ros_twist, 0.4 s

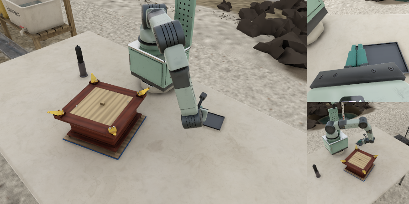R 71 328 808, -81 -34 -48, -38 92 -2, 6. Camera 862 762 1583, -56 -52 -64, -68 73 0

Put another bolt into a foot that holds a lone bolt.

twist: {linear: {x: 0.122, y: -0.081, z: 0.153}, angular: {x: -0.33, y: -0.48, z: -0.22}}
gripper: {position: 0.000}
